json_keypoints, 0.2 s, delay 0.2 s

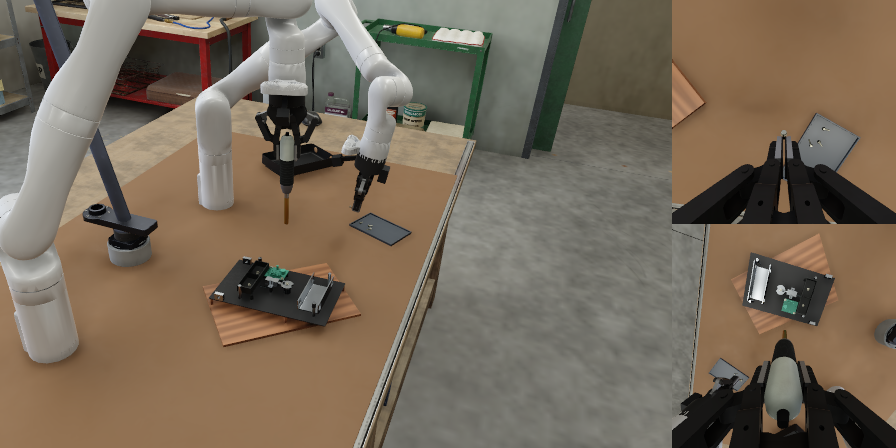R 381 87 330, 2 -2 -100, -95 -31 -2, 30. L 490 312 111, -17 -3 -98, -12 99 -1, 2. Camera 830 -972 829, -25 82 -51, 94 33 6
{"right": {"points": [378.1, 89.1, 449.8, 404.8, 94.4, 330.2, 356.9, 78.9, 329.5]}, "left": {"points": [510.4, 316.3, 229.2, 488.4, 323.0, 110.9, 491.0, 301.4, 111.2]}}

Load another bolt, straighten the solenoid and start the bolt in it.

{"right": {"points": [381.4, 93.9, 442.9, 403.7, 98.2, 323.3, 365.0, 85.6, 322.6]}, "left": {"points": [523.1, 271.1, 229.6, 462.0, 251.6, 127.7, 470.7, 233.6, 127.9]}}
